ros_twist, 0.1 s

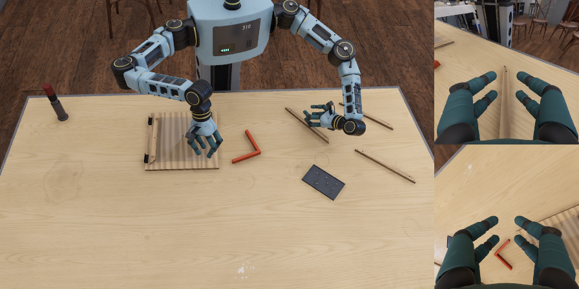R 541 -255 1019, 30 0 -95, -68 -70 -22, 25, tips 19 -21 131, 19 21 131, -19 21 131, -19 -21 131. L 365 274 835, -84 -34 -42, -38 93 0, 31, tips 19 24 131, 19 -24 131, -19 -24 131, -19 24 131. Base. Camera 1198 -435 1995, -56 19 -81, 31 95 1

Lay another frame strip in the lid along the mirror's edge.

right_twist: {linear: {x: 0.000, y: 0.000, z: 0.000}, angular: {x: 0.00, y: 0.00, z: 0.00}}
right_gripper: {position: 0.025}
right_thumb: {thumb_x: 0.000, thumb_y: 0.000, thumb_z: 0.000}
right_index: {index_x: 0.000, index_y: 0.000, index_z: 0.000}
right_middle: {middle_x: 0.000, middle_y: 0.000, middle_z: 0.000}
right_ring: {ring_x: 0.000, ring_y: 0.000, ring_z: 0.000}
left_twist: {linear: {x: 0.010, y: -0.001, z: -0.083}, angular: {x: 0.00, y: 0.00, z: -0.04}}
left_gripper: {position: 0.031}
left_thumb: {thumb_x: 0.000, thumb_y: 0.000, thumb_z: 0.000}
left_index: {index_x: 0.000, index_y: 0.000, index_z: 0.000}
left_middle: {middle_x: 0.000, middle_y: 0.000, middle_z: 0.000}
left_ring: {ring_x: 0.000, ring_y: 0.000, ring_z: 0.000}
cmd_vel: {linear: {x: 0.000, y: 0.000}, angular: {z: 0.00}}
